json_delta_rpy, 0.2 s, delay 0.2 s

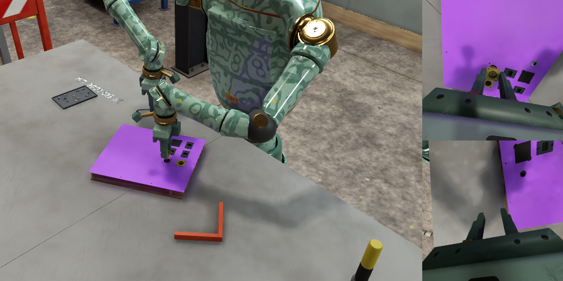R 354 -176 106, -1 1 -100, 85 52 0, 35. L 461 7 74, 0 0 -100, -84 -55 0, 28. Base. Camera 1137 834 972, -57 -53 -63, -71 71 4

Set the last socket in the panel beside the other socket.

{"left": {"grip": 0.00}}
